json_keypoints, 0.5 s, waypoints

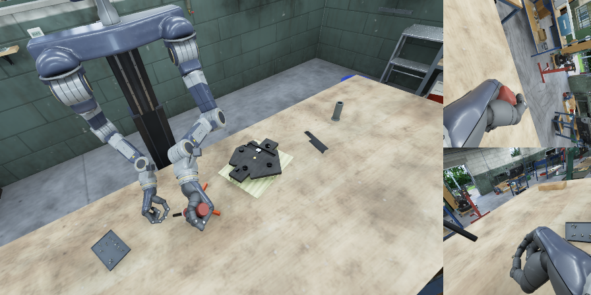R 440 -132 103, 72 39 -57, 48 -88 1, 0, tips 18 39 105, 19 52 107, 6 45 62, -10 43 56, -22 42 51. L 652 -74 307, 67 -74 -8, -56 -57 60, 0, tips 36 -64 102, 19 -34 73, 6 -33 72, -9 -28 68, -20 -28 67. Base. Camera 941 -76 829, -67 30 -68, 50 86 -12
{"right": {"points": [353.8, -179.0, 171.8, 435.5, -123.6, 102.9, 445.1, -141.1, 103.1], "thumb": [18.0, 39.2, 105.5], "index": [19.1, 52.0, 107.3], "middle": [6.3, 44.7, 62.5], "ring": [-10.0, 42.7, 55.6], "little": [-21.6, 41.6, 50.8]}, "left": {"points": [572.3, 14.4, 316.5, 646.9, -80.1, 312.8, 658.1, -68.7, 300.7], "thumb": [36.2, -64.4, 102.5], "index": [19.5, -34.4, 73.0], "middle": [5.8, -33.3, 72.4], "ring": [-8.6, -28.5, 68.0], "little": [-19.9, -28.3, 67.0]}, "base": [0.0, 0.0, 0.000]}

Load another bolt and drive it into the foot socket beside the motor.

{"right": {"points": [361.8, -165.8, 183.3, 447.8, -116.8, 114.8, 456.6, -134.7, 116.0], "thumb": [17.9, 42.7, 103.8], "index": [19.4, 48.9, 104.7], "middle": [6.3, 44.7, 62.9], "ring": [-10.1, 43.0, 55.3], "little": [-21.0, 40.9, 51.1]}, "left": {"points": [572.1, 14.4, 317.8, 646.5, -80.2, 313.5, 657.9, -68.5, 301.1], "thumb": [33.7, -74.1, 96.6], "index": [21.5, -43.4, 54.0], "middle": [5.3, -44.3, 53.4], "ring": [-9.8, -43.1, 52.5], "little": [-21.8, -38.3, 46.0]}, "base": [-0.2, 0.0, 0.000]}
